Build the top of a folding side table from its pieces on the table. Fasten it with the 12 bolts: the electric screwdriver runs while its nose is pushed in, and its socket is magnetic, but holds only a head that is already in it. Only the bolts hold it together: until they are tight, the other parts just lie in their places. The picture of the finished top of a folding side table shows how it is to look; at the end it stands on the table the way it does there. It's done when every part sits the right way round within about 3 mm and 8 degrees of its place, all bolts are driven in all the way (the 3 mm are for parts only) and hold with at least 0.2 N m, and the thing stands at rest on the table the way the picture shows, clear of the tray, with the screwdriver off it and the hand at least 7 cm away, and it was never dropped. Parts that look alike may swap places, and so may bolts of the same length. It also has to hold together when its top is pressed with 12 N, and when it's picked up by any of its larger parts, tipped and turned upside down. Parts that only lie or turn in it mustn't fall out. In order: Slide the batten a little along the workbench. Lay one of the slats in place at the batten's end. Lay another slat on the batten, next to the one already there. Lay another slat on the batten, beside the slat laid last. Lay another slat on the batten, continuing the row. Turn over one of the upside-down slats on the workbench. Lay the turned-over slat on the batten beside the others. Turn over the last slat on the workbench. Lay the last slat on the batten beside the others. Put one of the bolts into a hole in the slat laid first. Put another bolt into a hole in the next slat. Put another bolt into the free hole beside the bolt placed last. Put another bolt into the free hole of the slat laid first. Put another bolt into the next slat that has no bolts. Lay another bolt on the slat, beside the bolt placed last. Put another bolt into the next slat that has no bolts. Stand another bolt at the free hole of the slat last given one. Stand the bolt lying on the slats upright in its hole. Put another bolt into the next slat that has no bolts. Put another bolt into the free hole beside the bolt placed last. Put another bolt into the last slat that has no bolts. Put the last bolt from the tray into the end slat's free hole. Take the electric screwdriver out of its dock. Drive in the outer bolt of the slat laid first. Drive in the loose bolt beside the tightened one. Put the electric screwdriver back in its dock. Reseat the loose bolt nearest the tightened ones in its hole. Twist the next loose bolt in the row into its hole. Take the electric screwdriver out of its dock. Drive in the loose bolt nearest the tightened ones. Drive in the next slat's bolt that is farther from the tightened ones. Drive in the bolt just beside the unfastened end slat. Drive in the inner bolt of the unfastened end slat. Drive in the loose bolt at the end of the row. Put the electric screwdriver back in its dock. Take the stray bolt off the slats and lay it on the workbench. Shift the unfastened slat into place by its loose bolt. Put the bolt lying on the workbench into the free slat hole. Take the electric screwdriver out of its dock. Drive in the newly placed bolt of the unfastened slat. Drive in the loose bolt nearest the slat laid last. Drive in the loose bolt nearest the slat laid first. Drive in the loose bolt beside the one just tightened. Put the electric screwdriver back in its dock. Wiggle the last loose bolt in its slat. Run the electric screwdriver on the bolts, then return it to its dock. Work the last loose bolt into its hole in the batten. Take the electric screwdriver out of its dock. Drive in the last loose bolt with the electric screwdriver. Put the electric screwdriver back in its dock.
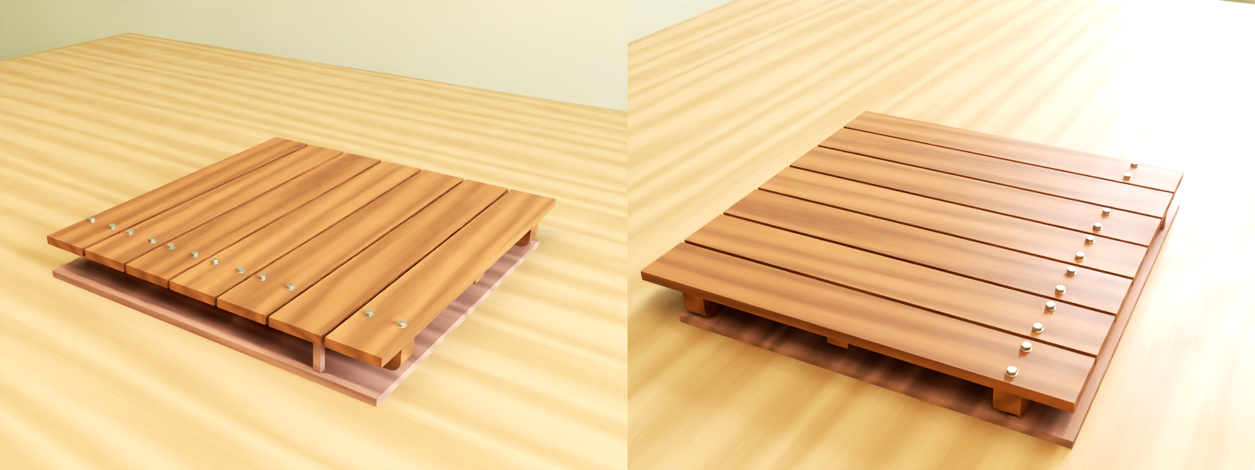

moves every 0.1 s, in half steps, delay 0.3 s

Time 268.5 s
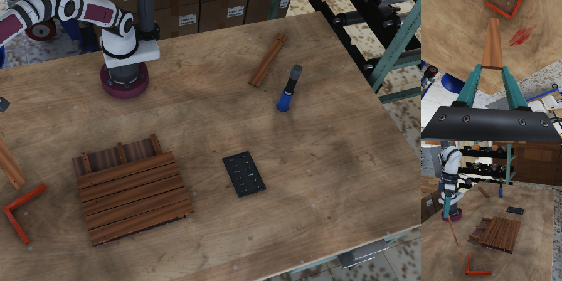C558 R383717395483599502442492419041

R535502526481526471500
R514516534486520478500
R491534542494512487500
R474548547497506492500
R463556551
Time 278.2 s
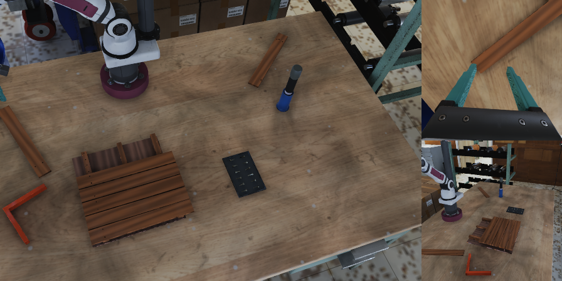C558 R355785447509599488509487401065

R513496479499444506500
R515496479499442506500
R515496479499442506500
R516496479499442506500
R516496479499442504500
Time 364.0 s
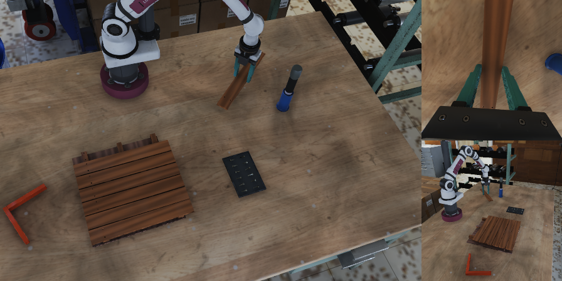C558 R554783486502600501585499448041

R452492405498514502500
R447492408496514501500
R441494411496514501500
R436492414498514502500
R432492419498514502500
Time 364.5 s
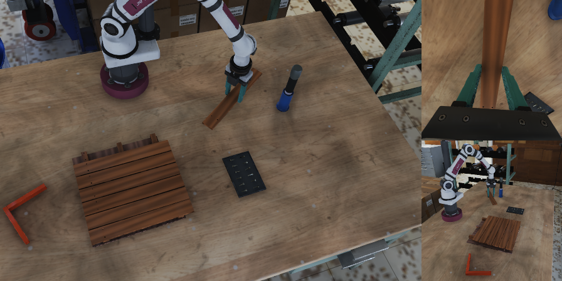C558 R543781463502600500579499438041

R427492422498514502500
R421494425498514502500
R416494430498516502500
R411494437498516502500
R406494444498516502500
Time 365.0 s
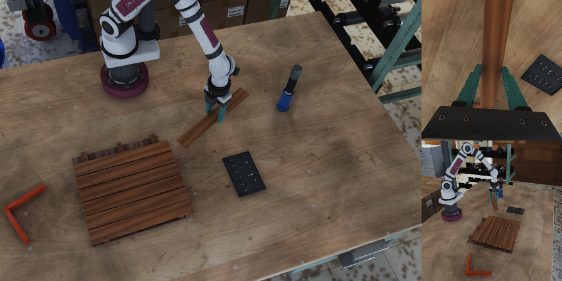C558 R525778441503600500570499428041

R403498448498516502500
R400500455499516504500
R399500461499516504500
R397500468499516504500
R394502476498516502500
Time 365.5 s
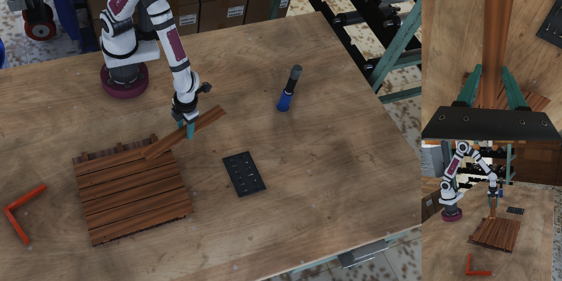C558 R500777426503600500558499419041

R392504485498518502500
R391504493499518504500
R399508502501516504500
R408512507501514504500
R426520507501512504500
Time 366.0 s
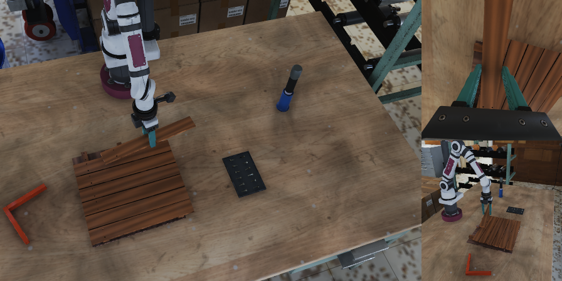C558 R472778420503600499545498411041

R443526508501510504500
R463530509
R481530507498504502500
R492524503
R498516500
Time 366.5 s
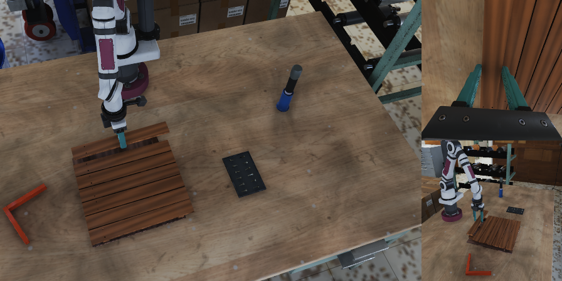C558 R454784421502600500536499407041

hold
hold
hold
hold
hold
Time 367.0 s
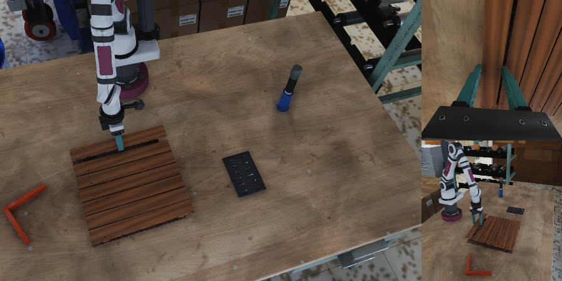C558 R453787422501600499535498406041

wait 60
R502502500
R503506495
R503508493
R503510493502500500500
R501510496
R500506498
hold
R500500500
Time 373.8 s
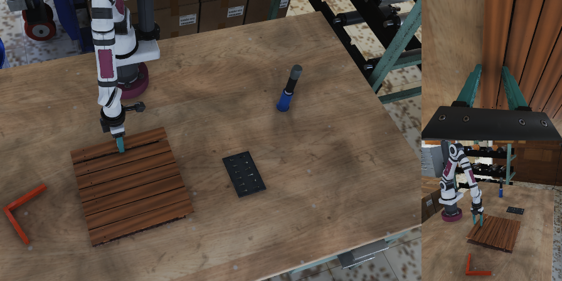C558 R453789420501600500535499406041

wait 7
R500498498500502500500
hold
R500500500
hold
hold
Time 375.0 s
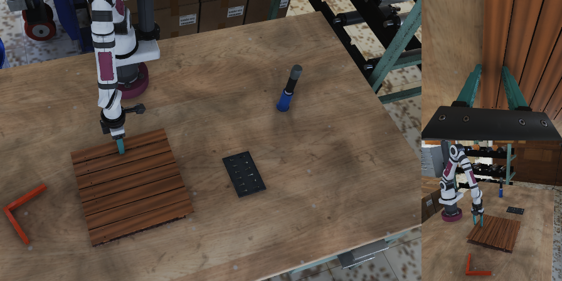C558 R453790420501600500534499406041

hold
hold
hold
hold
R498500500500498500500
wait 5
R500500500500500500514
R500500500500500500509
hold
hold
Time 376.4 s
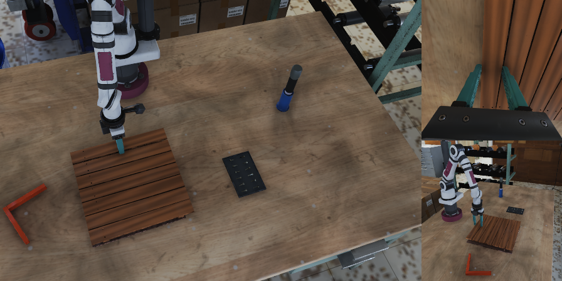C558 R453790420501600500535499406041

hold
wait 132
R500498500
R502492500
R504488497500500500503
R509486492502500498500
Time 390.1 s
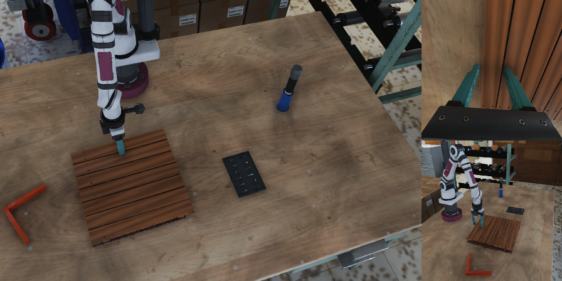C558 R453790420501600500535499406050

R522484486503502495495
R539482479504502491500
R556484474505500485487
R575488466507500481500
R591494463510500476494
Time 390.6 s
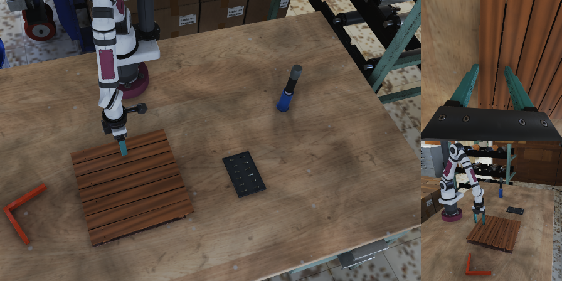C558 R458786418505600502534500406045

R601498465511498472500
R608498470510498468495
R611500474510498466500
R612504480510496466496
R613504486510496466500
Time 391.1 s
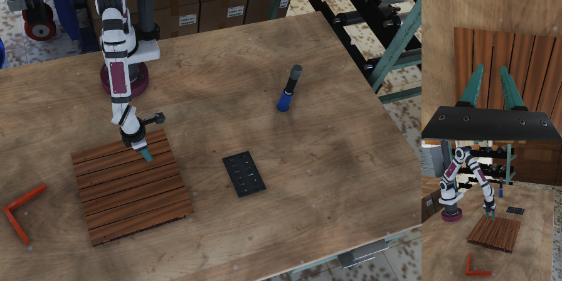C558 R483784409525596512535502406029

R614506490512496463500
R615508493512496463500
R615510497512498463497
R612512502513498461507
R607514505513498461500
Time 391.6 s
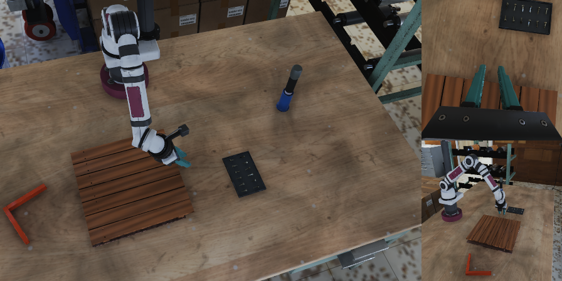C558 R514786406551582524540502408025

R594518505512500465500
R578520506509500470500
R558520506506502475500
R538518505505502483500
R521516502502502489500
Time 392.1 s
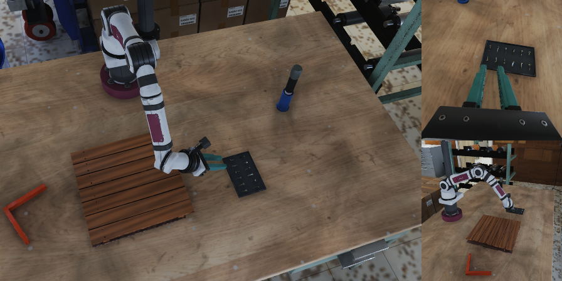C558 R540790408572560535543501410022

R508512501
hold
hold
R500500500
hold
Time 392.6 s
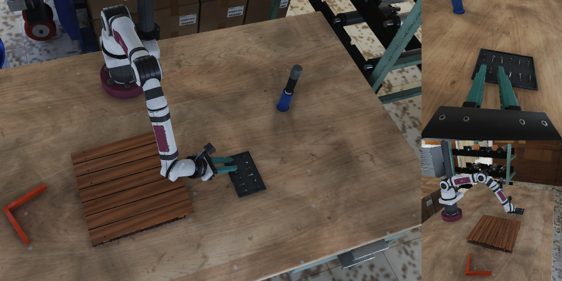C558 R546793409577553535542499409022

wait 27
R502502500500500500495
R505504503
R507506505500500500491
R509508504
R507510505
R503510504
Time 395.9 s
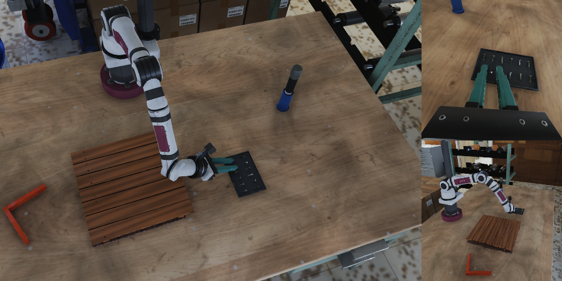C558 R547794409577553535542499409013

R500508500
R500508498
R500508500
R500506500
hold
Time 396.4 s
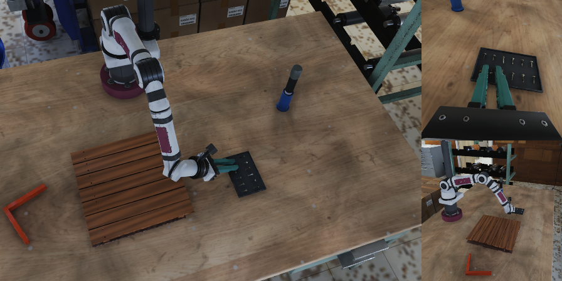C558 R548796410577553535542499409013

R500502500
R500502500500498500487
hold
R500502500500500500500
hold
hold
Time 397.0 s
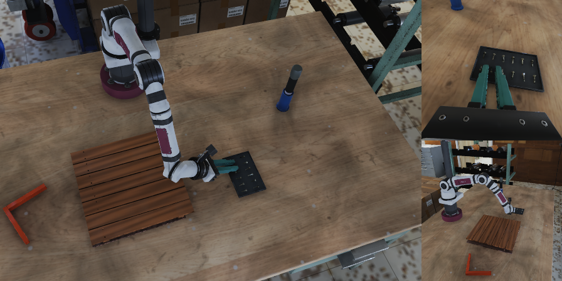C558 R548797410577553536543499410006

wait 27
R500500500
R500496500
R498488498
R492482491494498503500
R483476483487496504500
R470472471479494508500
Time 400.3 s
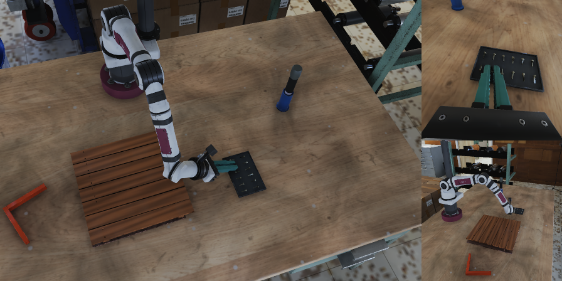C558 R548796410577553536542499409006

R456470457472490511500
R439472444464488517500
R429474436459488520500
R423474433457486520500
R417474432457486522500
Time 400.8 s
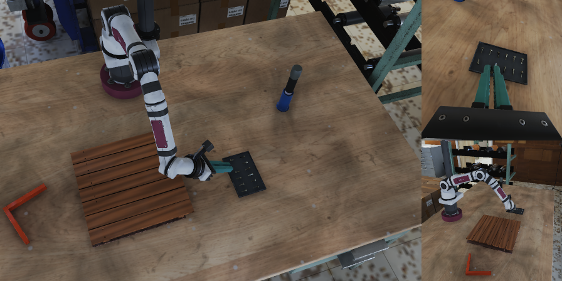C558 R539789401572564529548485413006

R410476431458488526500
R409478433460488528500
R407482436462488527500
R405484436464488527500
R402488441467486528500
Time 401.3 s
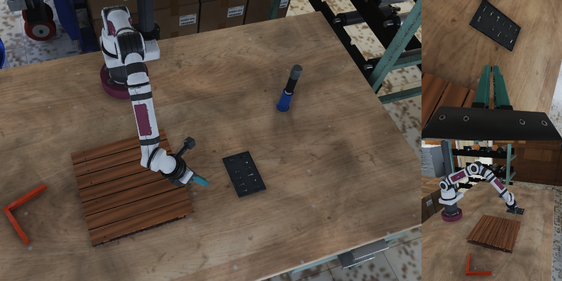C558 R517782383555583507562465430006

R401490445467486530500
R397494448469486532500
R396496452473486533500
R392500454476484535500
R391504459476482535500
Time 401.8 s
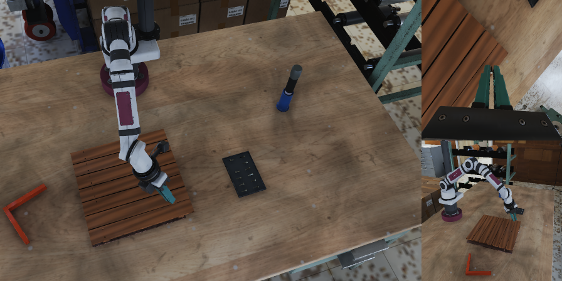C558 R491779366534593484579463451006

R394508464478480535500
R401512469482482534500
R416518475485484529500
R436522481488486524500
R455524488493490518500
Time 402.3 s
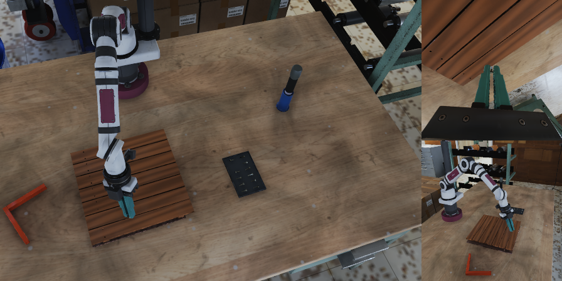C558 R463779355510594467594480473006

R472522493496494511500
R485518497
R496514501
hold
hold
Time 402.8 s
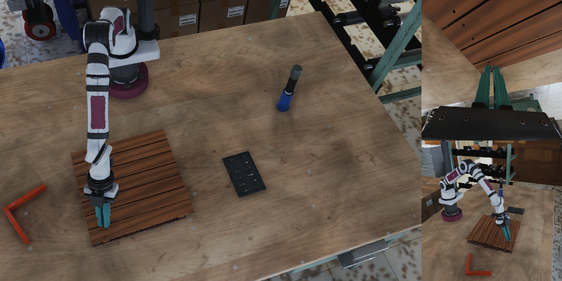C558 R450785351499592461598494483006

hold
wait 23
R498502500
R498504502498500502500
R498506502
R500504500
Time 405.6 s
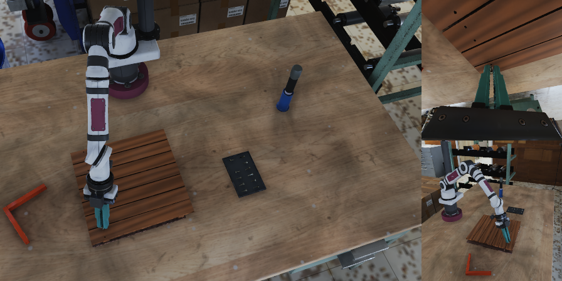C558 R449786351499592461598494483006

R500504500
R500504498
R500504498
hold
R500504500
